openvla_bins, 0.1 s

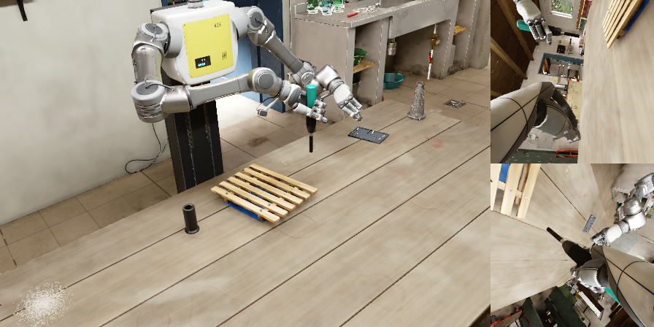R 251 -138 1339, 82 47 -32, 36 0 93, 0, tips 25 81 121, 25 80 97, 6 48 80, -12 46 77. L 431 -165 1632, 70 71 -1, 25 -23 94, 0, tips 19 -45 122, 20 -57 123, 7 -49 67, -11 -46 60. Base. Camera 876, -7 -86 -50

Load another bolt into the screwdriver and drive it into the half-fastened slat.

136 120 129 128 127 127 0 128 128 128 128 128 128 128 128 128 128 128 128 122 132 121 128 141 125 0 128 128 128 128 128 128 128 128 128 128 128 128 128 128 128
